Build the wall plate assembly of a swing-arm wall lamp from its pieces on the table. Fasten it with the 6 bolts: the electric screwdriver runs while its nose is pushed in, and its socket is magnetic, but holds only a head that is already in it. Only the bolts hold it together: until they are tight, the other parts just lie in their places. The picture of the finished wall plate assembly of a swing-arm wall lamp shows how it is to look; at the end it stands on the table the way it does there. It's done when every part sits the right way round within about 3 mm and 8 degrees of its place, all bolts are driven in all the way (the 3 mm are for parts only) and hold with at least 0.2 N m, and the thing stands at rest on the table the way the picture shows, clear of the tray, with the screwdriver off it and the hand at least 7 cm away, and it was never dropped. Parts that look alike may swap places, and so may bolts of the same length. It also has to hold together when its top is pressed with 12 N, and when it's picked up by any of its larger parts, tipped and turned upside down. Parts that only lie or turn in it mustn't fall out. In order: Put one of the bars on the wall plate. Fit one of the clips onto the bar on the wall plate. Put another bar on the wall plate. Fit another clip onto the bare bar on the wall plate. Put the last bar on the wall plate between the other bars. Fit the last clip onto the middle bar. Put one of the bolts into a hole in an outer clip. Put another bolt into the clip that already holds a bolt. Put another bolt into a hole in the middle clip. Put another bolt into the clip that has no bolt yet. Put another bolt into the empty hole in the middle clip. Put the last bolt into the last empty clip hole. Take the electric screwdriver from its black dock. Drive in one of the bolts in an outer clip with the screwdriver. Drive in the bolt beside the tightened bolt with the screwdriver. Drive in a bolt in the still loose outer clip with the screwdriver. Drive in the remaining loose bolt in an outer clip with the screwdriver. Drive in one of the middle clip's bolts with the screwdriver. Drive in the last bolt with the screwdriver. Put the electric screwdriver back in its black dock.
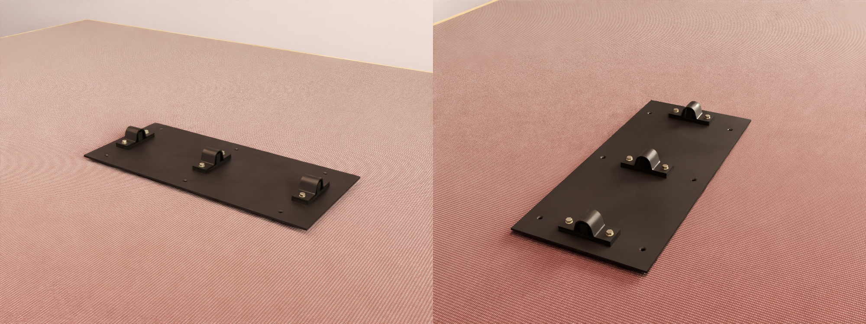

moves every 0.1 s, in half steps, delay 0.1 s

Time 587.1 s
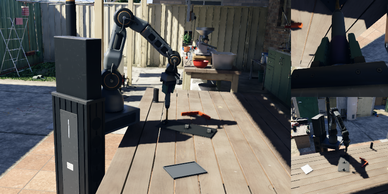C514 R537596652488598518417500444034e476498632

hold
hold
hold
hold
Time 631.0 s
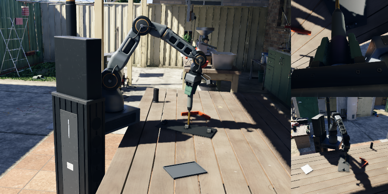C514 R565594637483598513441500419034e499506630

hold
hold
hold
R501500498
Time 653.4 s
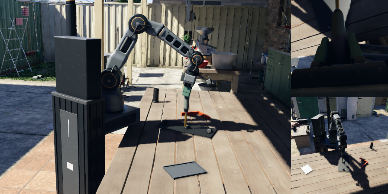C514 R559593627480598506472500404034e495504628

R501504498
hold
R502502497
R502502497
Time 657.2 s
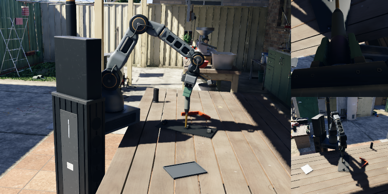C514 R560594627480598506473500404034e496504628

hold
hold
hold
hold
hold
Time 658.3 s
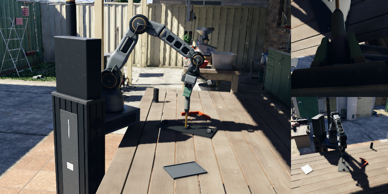C514 R560594627480598506473500404034e496504628

hold
R500508500
hold
R501508498
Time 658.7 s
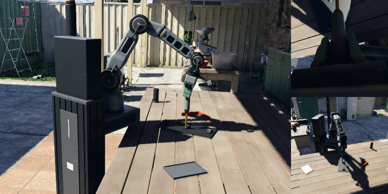C514 R560595627480598506473500404034e496505628

hold
R500510500
hold
hold
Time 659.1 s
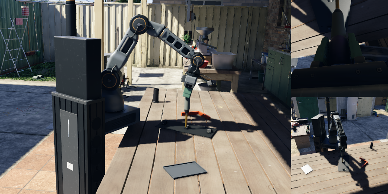C514 R560595627480598506473500404034e497505628

hold
R500508500499502502500
R498510499
hold
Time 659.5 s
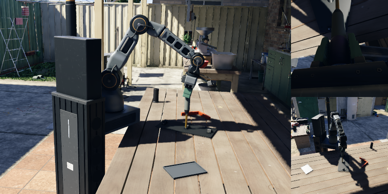C514 R560595627480598506472500404034e497505628

hold
hold
R498510499
hold
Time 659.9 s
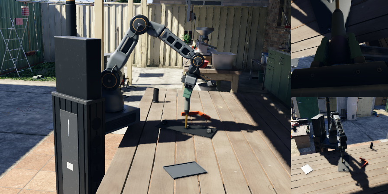C514 R560595627480598506472500404034e497505628

hold
hold
hold
R500510500
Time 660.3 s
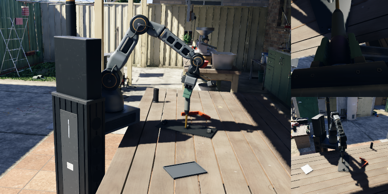C514 R560595627480598506472500404034e497505628

hold
hold
R498510499
hold
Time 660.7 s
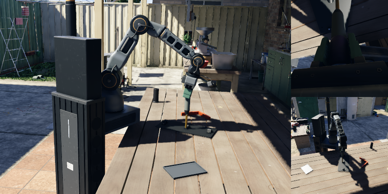C514 R560596627480598506472500404034e497505628

hold
hold
hold
R498510499
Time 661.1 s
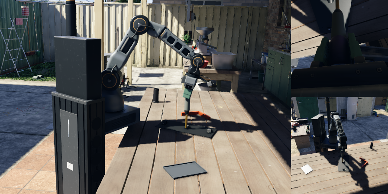C514 R560596627480598506472500404034e497505628

hold
hold
hold
R498510499
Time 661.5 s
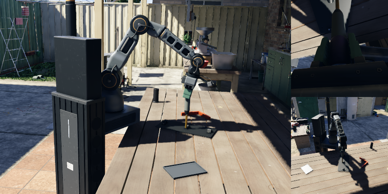C514 R560596627480598506472500404034e497505628

hold
hold
R498510499
hold
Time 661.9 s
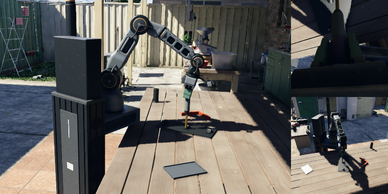C514 R560596627480598506472500404034e497505628

hold
R498510499
hold
hold
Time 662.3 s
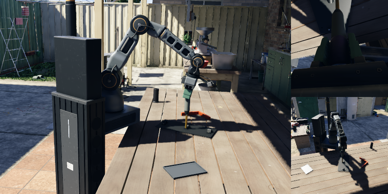C514 R560596627480598506472500404034e497505628

hold
R500510500
hold
R498510499
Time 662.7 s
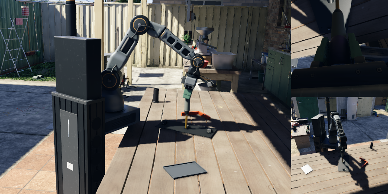C514 R560596627480598506473500404034e497505628

hold
hold
hold
hold
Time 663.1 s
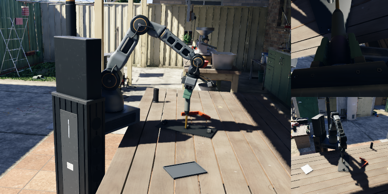C514 R560596627480598506473500404034e497505628

hold
hold
hold
hold
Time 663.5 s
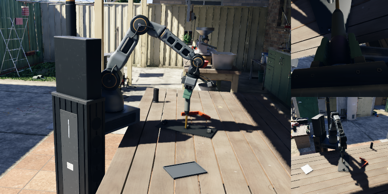C514 R560596627480598506472500404034e497505628

hold
hold
hold
hold
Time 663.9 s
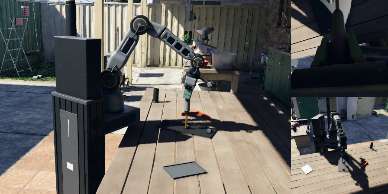C514 R560596627480598506472500404034e497505628

hold
hold
hold
R498506499
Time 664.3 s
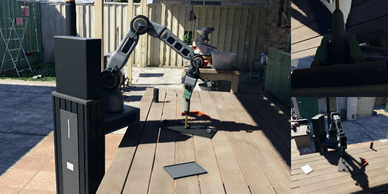C514 R560596627480598506472500404034e497505628

R497498501
R502494501498502503500
R514498504497502510500
R526500506494500518500
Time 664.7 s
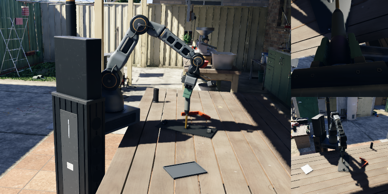C514 R560595627480598506472500404034e497505628

R533500507494500522500
R533500507494500522500
R531502506495500520500
R530504508493500519500
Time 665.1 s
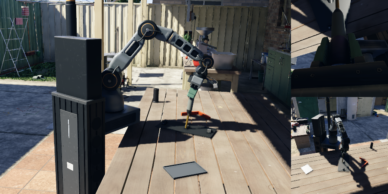C514 R567596628466594502472492404034e508512629

R528504507493500519500
R528506504494500518500
R526506503495500516500
R523504504496500514500
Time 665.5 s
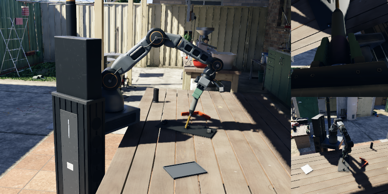C514 R573597630452588499474485405034e518521630

R519500504496500511500
R512496503496500507500
R506496501498500503500
hold
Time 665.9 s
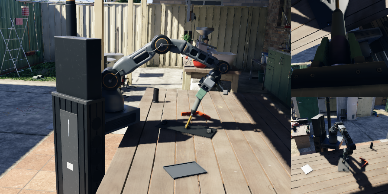C514 R577597631445583497475480405034e524529631

hold
hold
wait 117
R500494500
R500488500
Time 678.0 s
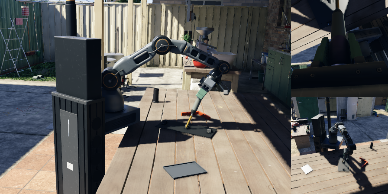C514 R577597631445583497475480405034e525529631

R499474506
R491454523501504498500
R486440545500508496500
R475440567500512493500
